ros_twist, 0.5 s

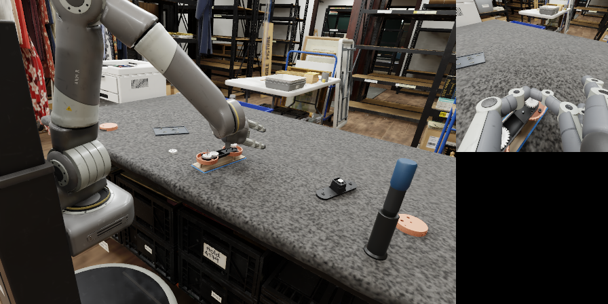R 530 -153 96, 77 43 -47, 48 -87 -1, 0, tips 0 -13 173, 30 102 173, 0 4 171, -30 108 170. Base. Camera -236 -680 427, 75 53 -40, 60 -80 7

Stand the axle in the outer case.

twist: {linear: {x: 0.000, y: 0.000, z: -0.019}, angular: {x: 0.00, y: 0.00, z: 0.00}}
gripper: {position: 0.000}
thumb: {thumb_x: 0.000, thumb_y: 0.004, thumb_z: -0.001}
index: {index_x: 0.000, index_y: -0.010, index_z: 0.003}
middle: {middle_x: 0.000, middle_y: -0.005, middle_z: -0.002}
ring: {ring_x: 0.000, ring_y: 0.000, ring_z: 0.000}
cmd_vel: {linear: {x: 0.000, y: 0.000}, angular: {z: 0.000}}
